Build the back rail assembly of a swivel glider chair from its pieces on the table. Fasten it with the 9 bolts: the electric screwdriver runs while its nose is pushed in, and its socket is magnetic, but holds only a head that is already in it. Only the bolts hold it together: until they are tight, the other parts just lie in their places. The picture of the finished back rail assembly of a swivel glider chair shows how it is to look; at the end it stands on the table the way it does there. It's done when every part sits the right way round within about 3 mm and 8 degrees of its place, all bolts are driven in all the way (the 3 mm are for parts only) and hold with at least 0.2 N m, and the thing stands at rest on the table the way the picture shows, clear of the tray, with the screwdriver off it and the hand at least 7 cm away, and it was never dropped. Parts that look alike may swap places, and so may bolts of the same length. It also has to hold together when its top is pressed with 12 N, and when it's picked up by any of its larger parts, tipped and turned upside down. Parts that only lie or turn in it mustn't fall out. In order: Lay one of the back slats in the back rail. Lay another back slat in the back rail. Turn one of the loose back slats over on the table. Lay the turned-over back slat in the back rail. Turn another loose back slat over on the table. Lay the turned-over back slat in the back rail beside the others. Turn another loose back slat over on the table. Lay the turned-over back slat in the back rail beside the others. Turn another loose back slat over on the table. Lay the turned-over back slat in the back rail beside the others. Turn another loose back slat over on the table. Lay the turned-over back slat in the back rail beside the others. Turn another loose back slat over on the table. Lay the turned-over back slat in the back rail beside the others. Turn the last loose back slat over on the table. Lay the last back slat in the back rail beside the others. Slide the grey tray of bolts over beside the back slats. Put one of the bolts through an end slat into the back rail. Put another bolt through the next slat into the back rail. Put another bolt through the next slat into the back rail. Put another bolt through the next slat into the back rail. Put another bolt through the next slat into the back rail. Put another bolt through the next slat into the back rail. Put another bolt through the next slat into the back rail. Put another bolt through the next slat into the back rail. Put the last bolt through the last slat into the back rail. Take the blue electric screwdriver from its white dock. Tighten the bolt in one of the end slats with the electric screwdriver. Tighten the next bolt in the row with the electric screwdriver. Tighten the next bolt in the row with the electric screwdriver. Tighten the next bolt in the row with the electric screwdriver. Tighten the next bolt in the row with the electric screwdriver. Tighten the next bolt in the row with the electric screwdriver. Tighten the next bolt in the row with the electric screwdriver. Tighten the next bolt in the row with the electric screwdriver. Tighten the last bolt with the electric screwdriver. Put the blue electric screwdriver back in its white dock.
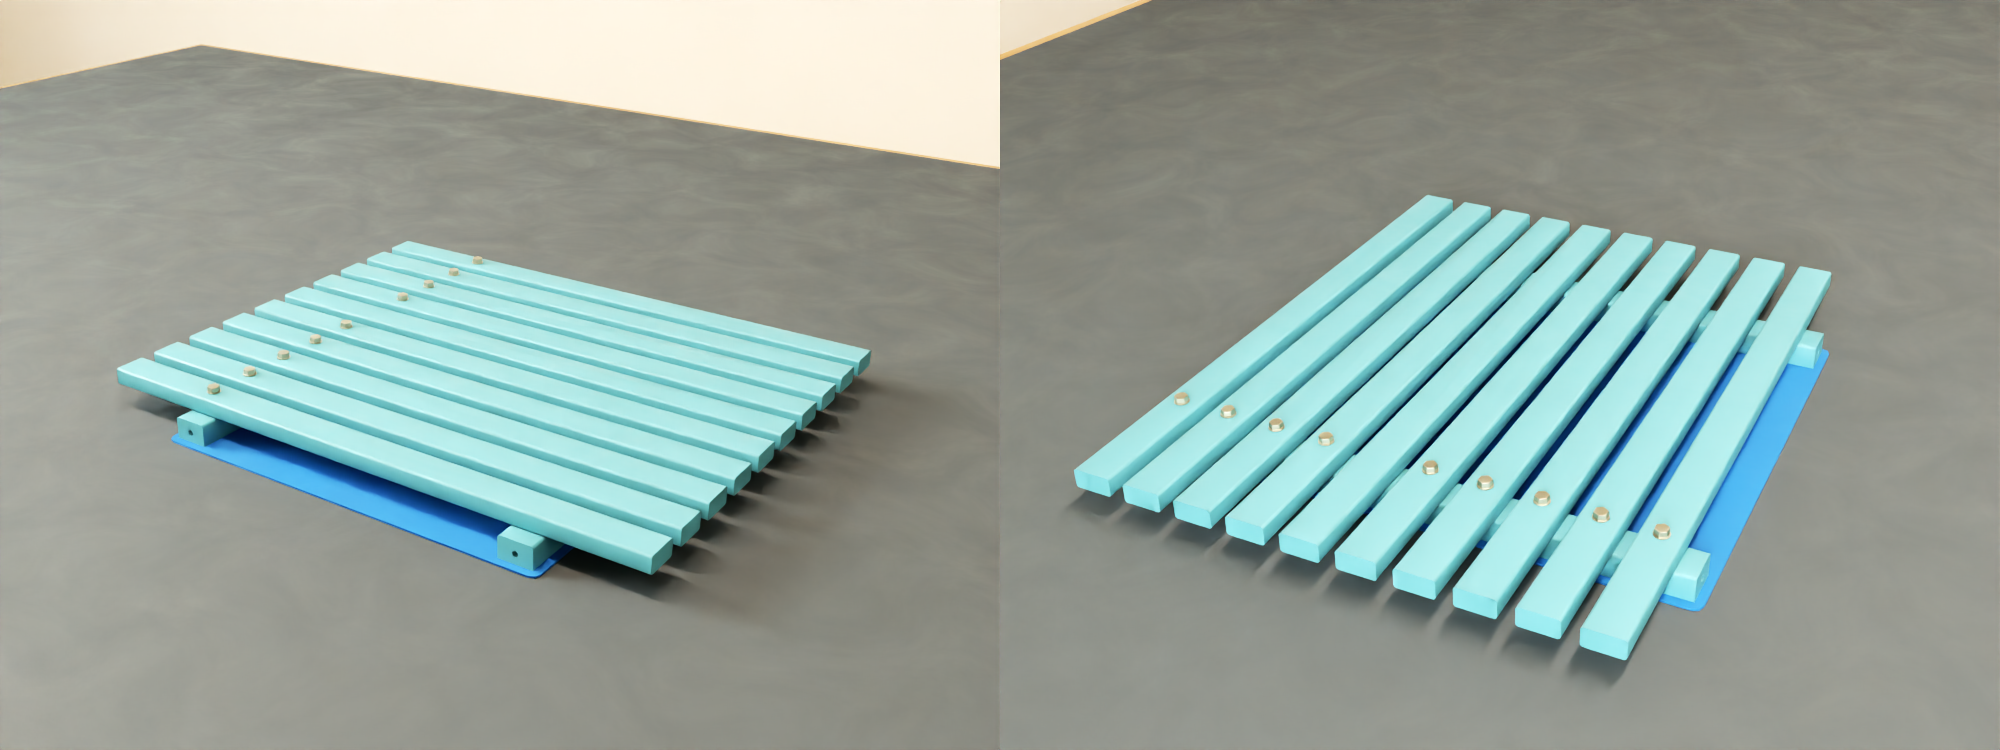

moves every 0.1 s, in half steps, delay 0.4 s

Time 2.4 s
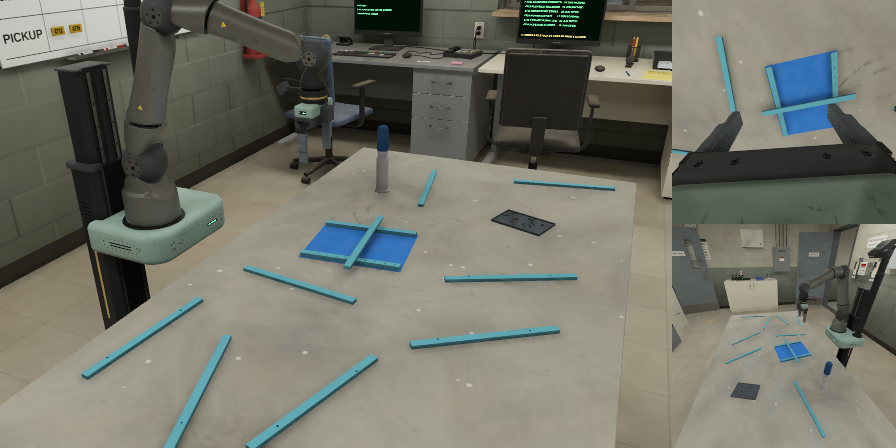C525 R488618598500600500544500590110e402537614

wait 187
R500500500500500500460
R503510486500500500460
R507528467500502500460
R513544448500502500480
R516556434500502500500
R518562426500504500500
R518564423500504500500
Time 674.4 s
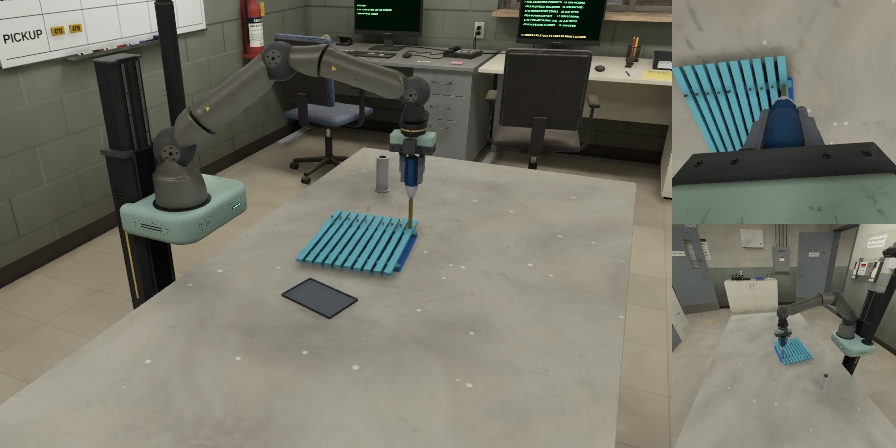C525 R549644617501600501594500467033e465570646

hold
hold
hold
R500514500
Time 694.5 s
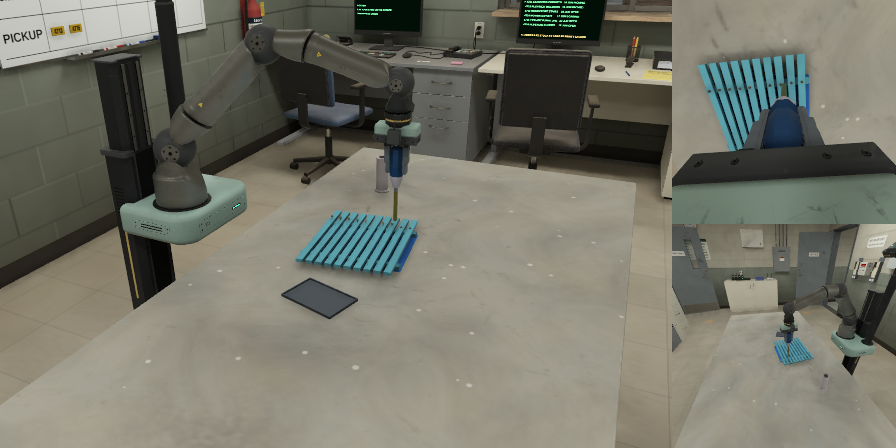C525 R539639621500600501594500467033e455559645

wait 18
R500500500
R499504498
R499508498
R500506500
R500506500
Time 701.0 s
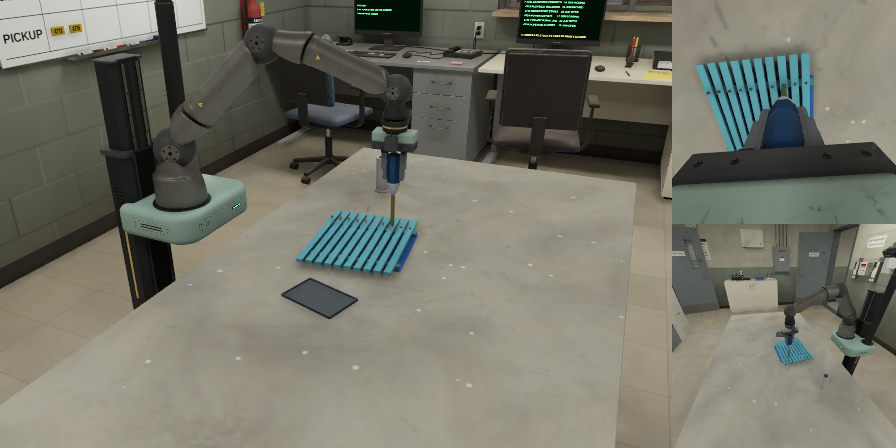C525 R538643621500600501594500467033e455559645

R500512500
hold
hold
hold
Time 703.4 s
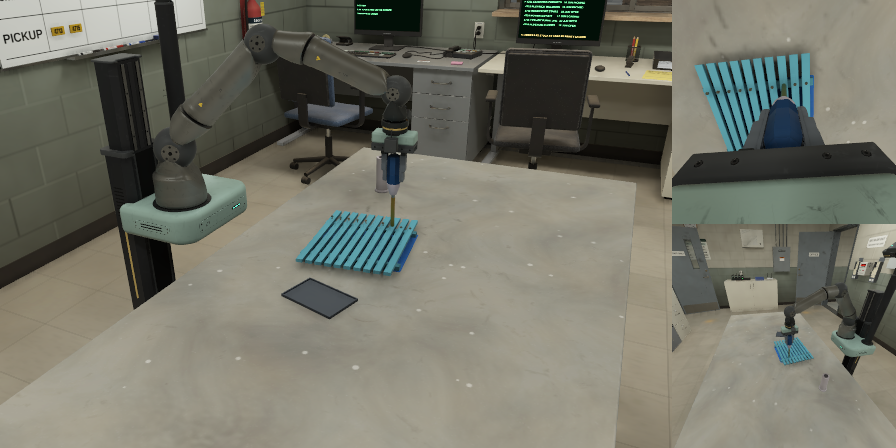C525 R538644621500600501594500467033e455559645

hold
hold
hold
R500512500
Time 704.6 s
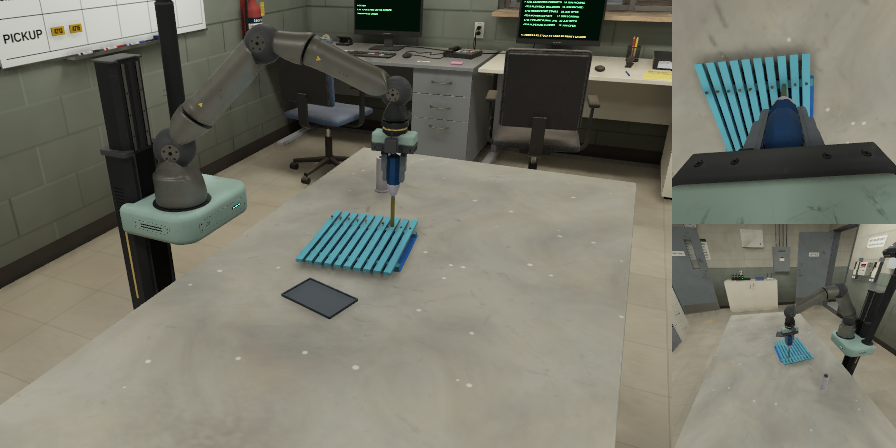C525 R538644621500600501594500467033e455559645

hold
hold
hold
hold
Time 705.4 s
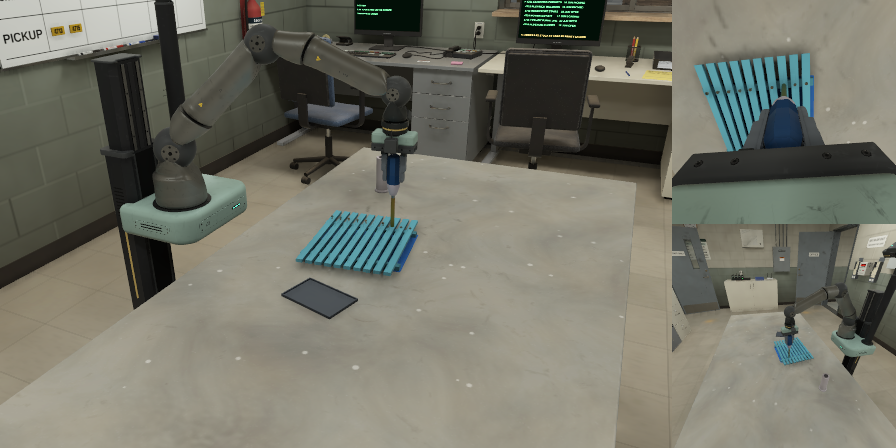C525 R538644621500600501594500467033e455559645

R500500500
R500490500
R500480500
R494470502
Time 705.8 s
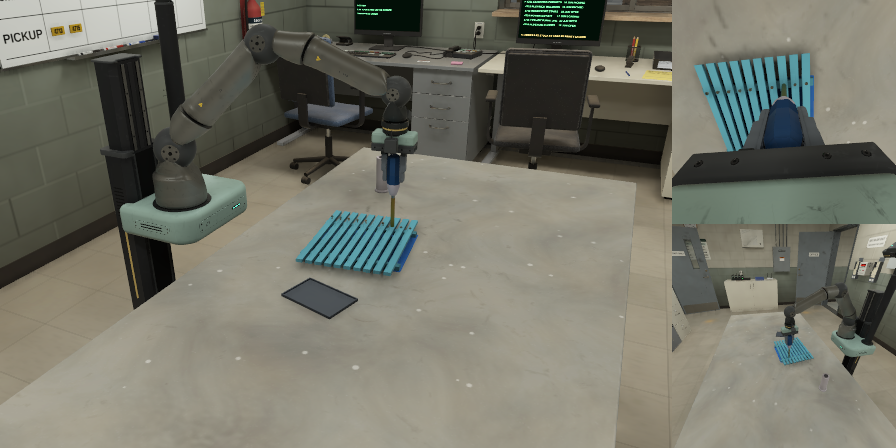C525 R538644621500600501594500467033e455559645

R481470508
R472484512
R473500511
R481506508
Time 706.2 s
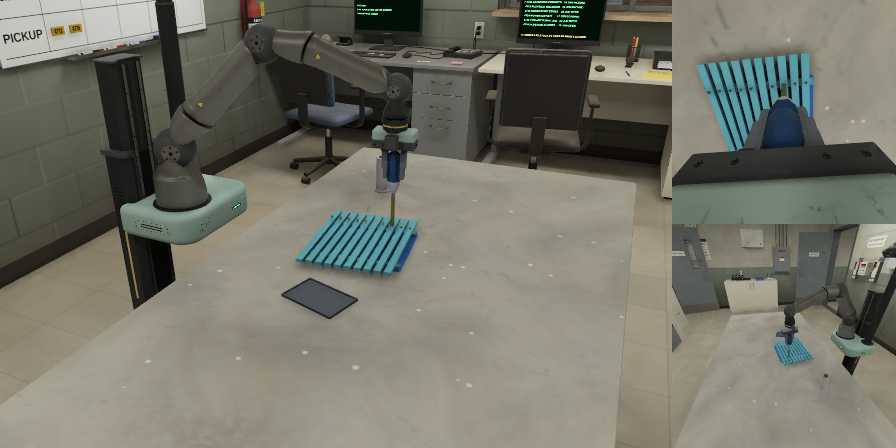C525 R538641621500600501594501467033e455558645

R491504504
hold
hold
hold
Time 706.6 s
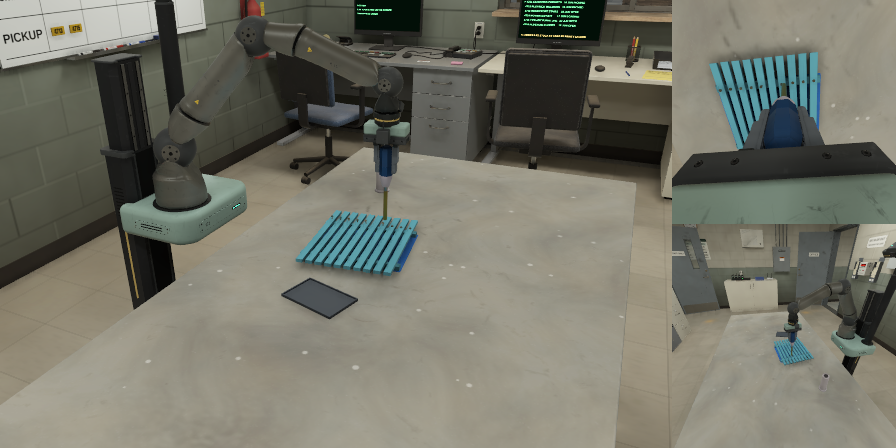C525 R532639623500600501594500467033e450554647

hold
hold
R500500500
hold
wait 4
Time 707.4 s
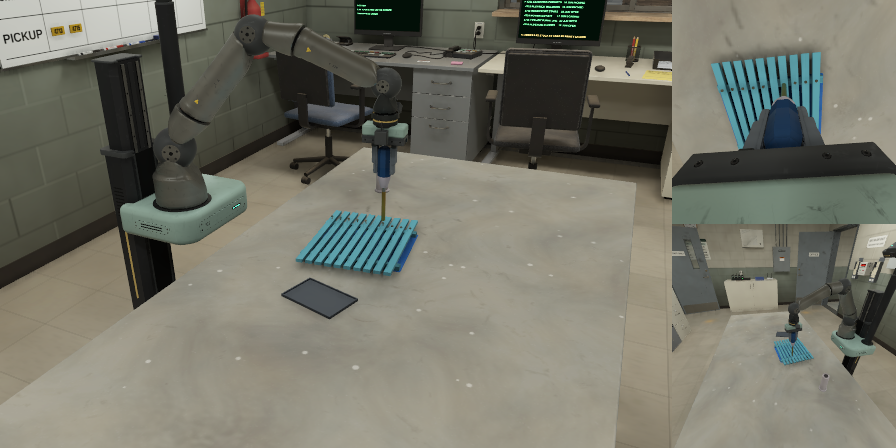C525 R532640623500600501594500467033e449553647

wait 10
R500500500
R499504498
R499508498
R500508500
R500506500
R500508500
R500510500
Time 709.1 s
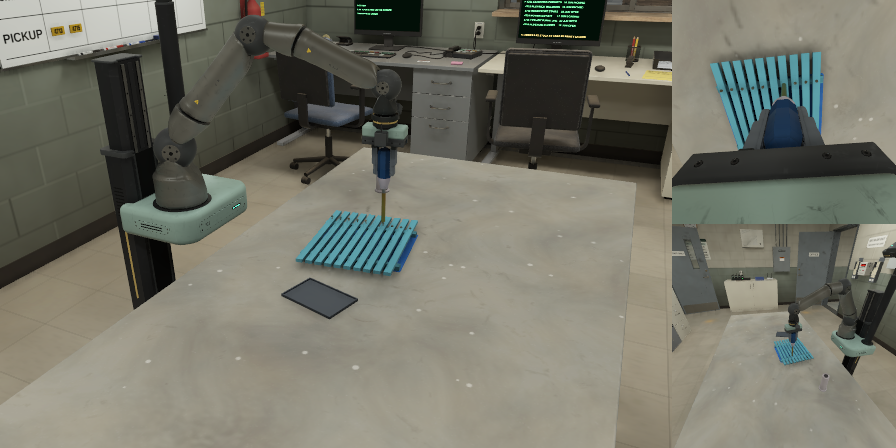C525 R532641623500600501594500467033e449554647

R500512500
hold
hold
R498502501
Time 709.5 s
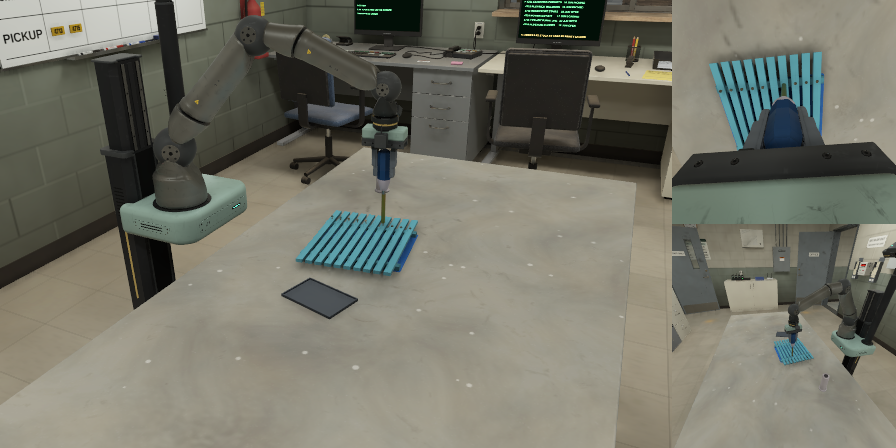C525 R532642623500600501594500467033e450554647

R500502500
R500498500
hold
hold
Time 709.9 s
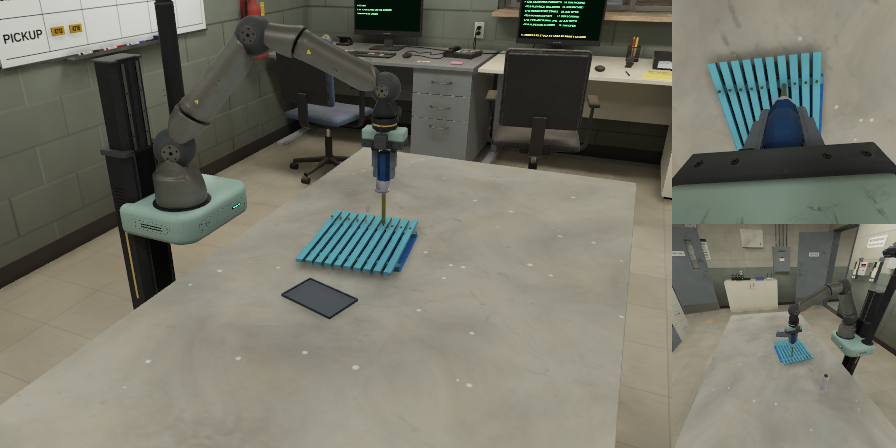C525 R532642623500600500594500467033e450554647

hold
hold
hold
hold
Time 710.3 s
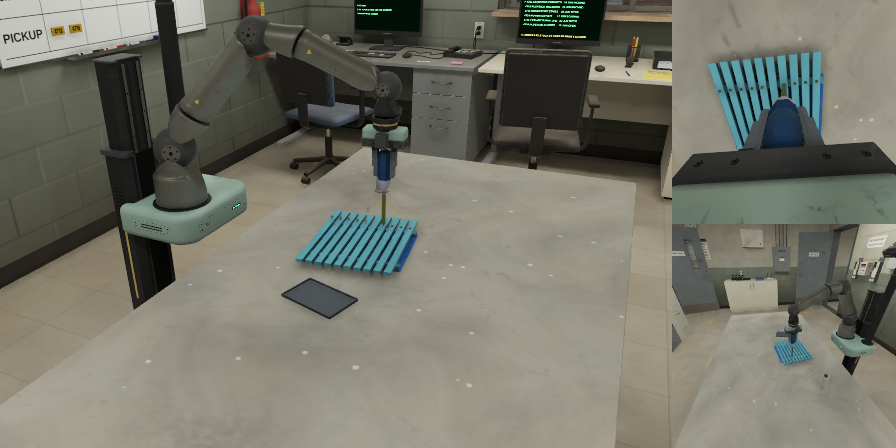C525 R532642623500600501594500467033e450554647

hold
hold
hold
hold
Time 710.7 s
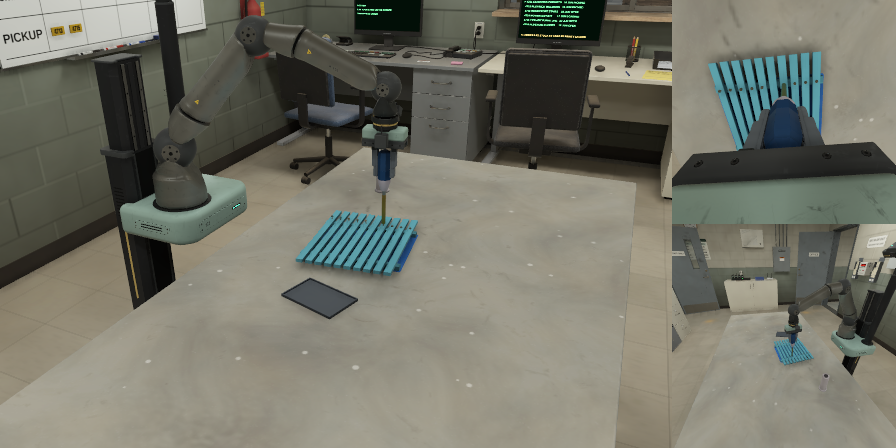C525 R532642623500600501594500467033e450554647

hold
R500504500
R500506500
R500508500
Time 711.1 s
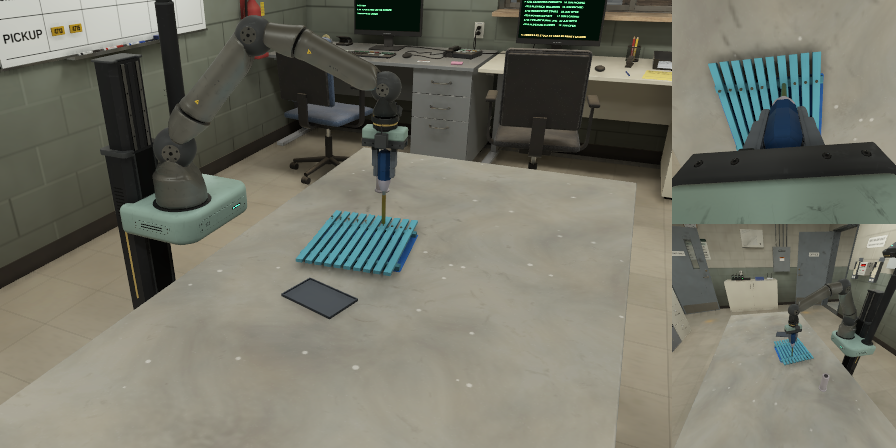C525 R532642623500600501594500467033e450554647

R500510500
hold
R500508500
R500510500
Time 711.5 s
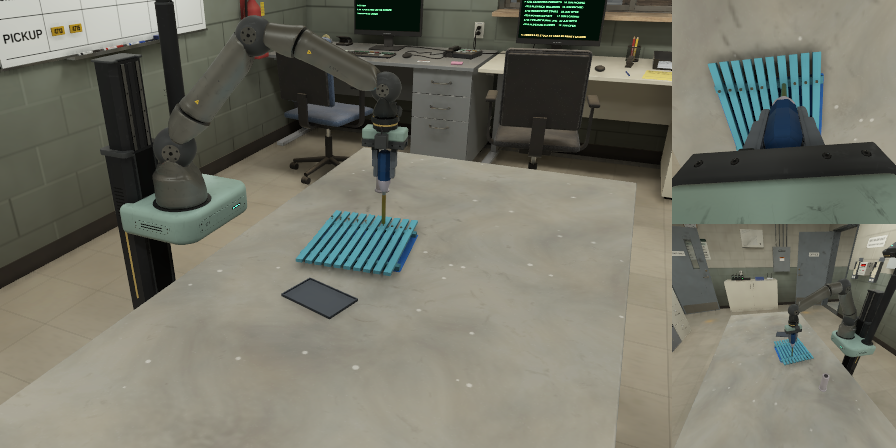C525 R532642623500600501594500467033e450554647

hold
hold
R500508500
R500510500
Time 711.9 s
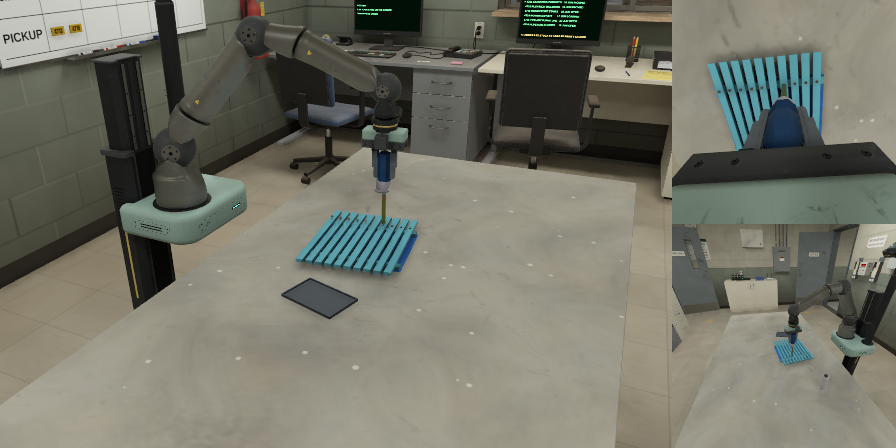C525 R532643623500600501594500467033e450554647

R500512500
hold
hold
hold
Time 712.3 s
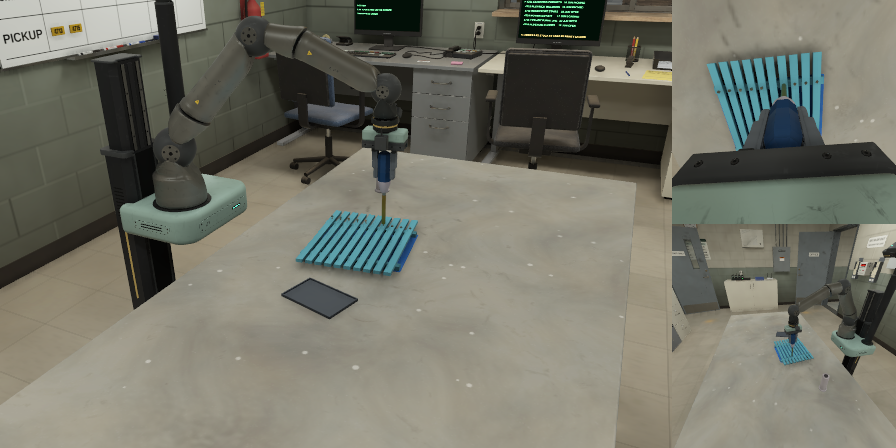C525 R532643623500600501594500467033e450554647

hold
hold
hold
R500512500
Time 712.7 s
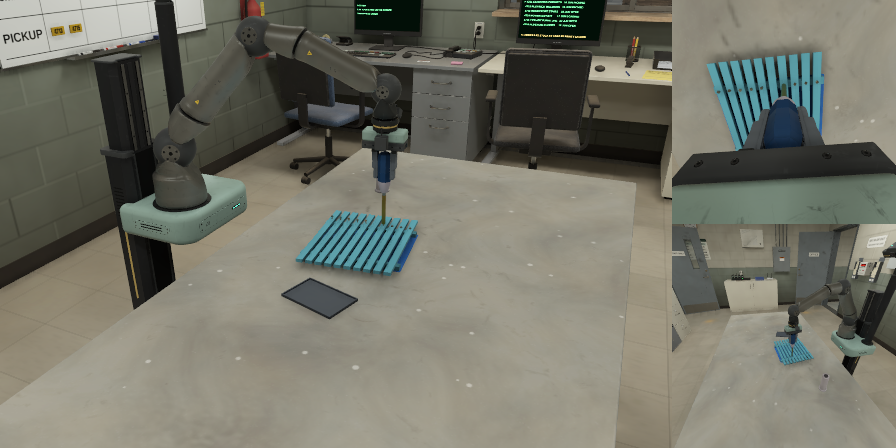C525 R532643623500600501594500467033e450554647

hold
R500510500
hold
hold
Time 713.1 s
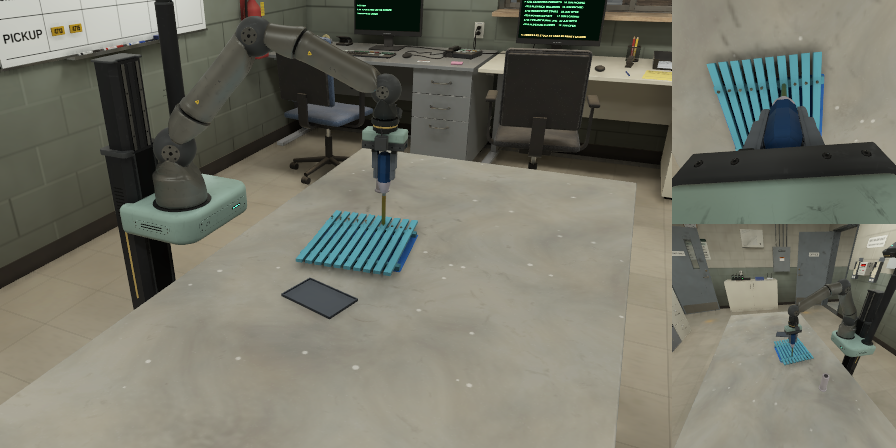C525 R532643623500600501594500467033e450554647

R500512500
hold
hold
hold
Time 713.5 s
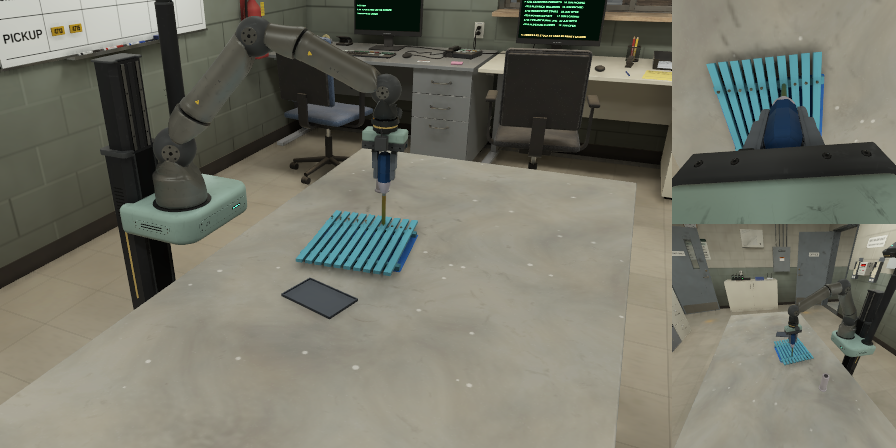C525 R532643623500600501594500467033e450554647

R500510500
hold
hold
R500510500
